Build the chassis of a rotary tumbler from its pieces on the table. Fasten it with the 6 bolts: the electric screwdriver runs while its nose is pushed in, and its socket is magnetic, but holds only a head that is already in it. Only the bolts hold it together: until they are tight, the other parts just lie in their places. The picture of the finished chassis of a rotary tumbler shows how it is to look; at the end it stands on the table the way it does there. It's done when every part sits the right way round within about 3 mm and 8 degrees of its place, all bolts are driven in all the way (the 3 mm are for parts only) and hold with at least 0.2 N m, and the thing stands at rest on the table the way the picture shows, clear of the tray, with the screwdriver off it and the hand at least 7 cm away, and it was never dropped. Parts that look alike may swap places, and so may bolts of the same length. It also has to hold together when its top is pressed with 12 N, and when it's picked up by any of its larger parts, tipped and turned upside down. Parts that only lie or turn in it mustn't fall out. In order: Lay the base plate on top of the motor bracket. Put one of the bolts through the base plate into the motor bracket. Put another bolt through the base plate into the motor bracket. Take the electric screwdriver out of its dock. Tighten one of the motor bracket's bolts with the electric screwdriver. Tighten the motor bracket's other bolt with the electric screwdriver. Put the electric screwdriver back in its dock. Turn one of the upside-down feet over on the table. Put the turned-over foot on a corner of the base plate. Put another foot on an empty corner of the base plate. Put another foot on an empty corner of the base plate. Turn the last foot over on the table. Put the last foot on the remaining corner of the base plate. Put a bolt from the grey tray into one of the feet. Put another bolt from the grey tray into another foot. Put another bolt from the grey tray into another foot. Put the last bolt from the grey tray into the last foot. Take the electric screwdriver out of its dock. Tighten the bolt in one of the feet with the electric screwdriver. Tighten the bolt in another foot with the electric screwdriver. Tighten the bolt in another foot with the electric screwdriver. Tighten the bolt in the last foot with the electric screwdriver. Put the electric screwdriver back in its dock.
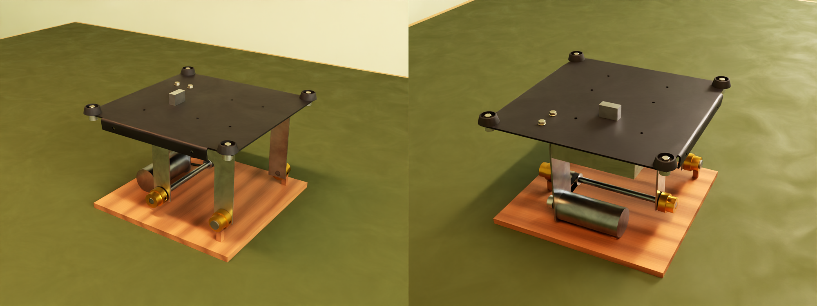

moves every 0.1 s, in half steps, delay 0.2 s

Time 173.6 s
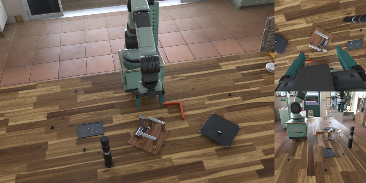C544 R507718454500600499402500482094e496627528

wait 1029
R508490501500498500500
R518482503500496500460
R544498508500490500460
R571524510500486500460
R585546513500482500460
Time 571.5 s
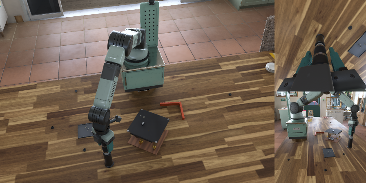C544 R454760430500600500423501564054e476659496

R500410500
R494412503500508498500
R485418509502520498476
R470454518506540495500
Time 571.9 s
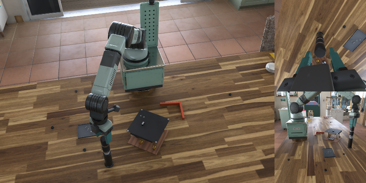C544 R453741430501600499425501566054e477651502

R458492523507556491500
R452520526507564489500
R456532526507564489500
R458542527505564484500
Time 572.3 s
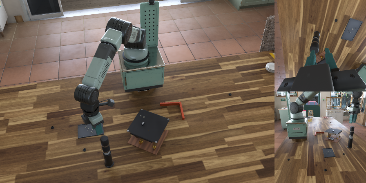C544 R445737435507600502455501589030e473650503

R458550525504564480500
R460558523502562476500
R464564523498560472500
R466570523495558467500
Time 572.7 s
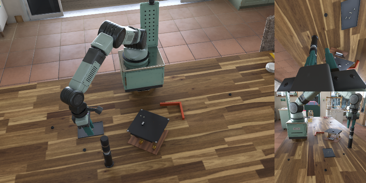C544 R436747440522598499501501600030e464655502

R466572519491556465500
R466576517487554465500
R464580517483554466500
R467582515480550470500e424546526
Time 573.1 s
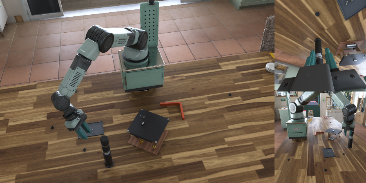C544 R428764445542588479544501590030e448662505

R467584515480546474500
R475580512482536480500
R479578510485526487500
R490564505491516493500
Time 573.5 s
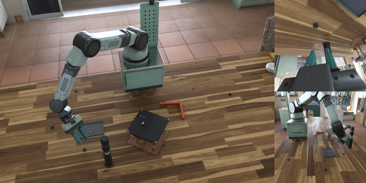C544 R422782448546574452572500570030e432674511

R496548502
R500526500
hold
R500500500
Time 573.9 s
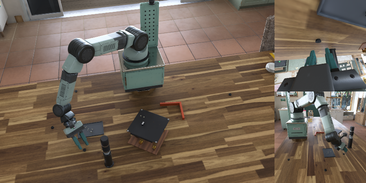C544 R420792449545571446576501564030e426683513

hold
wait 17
R500508500
R500520500
R500526500502500498500
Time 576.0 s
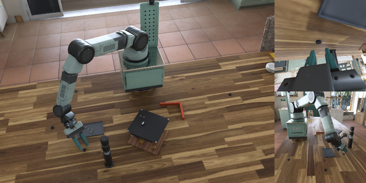C544 R420793449545571446576501565030e426683512

R500522498
R500514498500500500500
R500510500
R500508500
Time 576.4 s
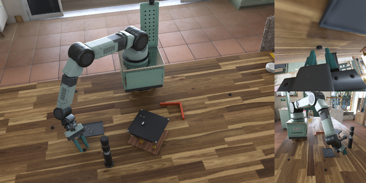C544 R420797449546571446576500565030e426687512

R500506500
hold
hold
hold
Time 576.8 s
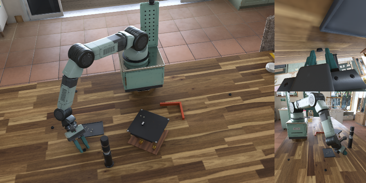C544 R420799449545571446576500565030e425688512

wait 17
R500500500500500500497
R500500500500500500509
hold
hold
R500500500500500500497
hold
hold
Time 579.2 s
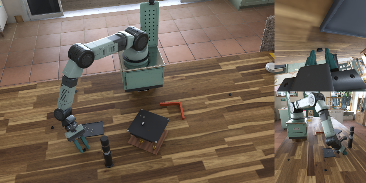C544 R420799449545571446576500565029e425688512

R500500500500500500497
hold
R500500500500500500497
hold
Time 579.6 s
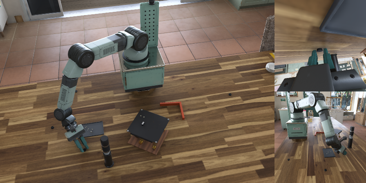C544 R420799449545571446576500565020e425688512

R500500500500500500497
hold
hold
R500500500500500500496
R500500500500500500509
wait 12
R500500498504500504500
R500498498511500511500
R502496498524500520500
